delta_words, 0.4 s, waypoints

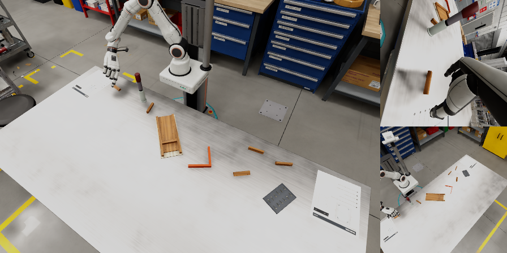R -595 1009 1266, -45 87 -20, 41 0 -91, 80, tips 21 -2 177, 21 135 178, 8 62 105, -14 57 94, -31 55 85. Base. Camera 1847, 0 78 63, 100 0 0

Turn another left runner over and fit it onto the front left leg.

R right 24 down 18 near 7 tipnear 3 ccw 24 tipleft 5 close 1t500500500i500499499m500500500r500501499l500500500 B500500500
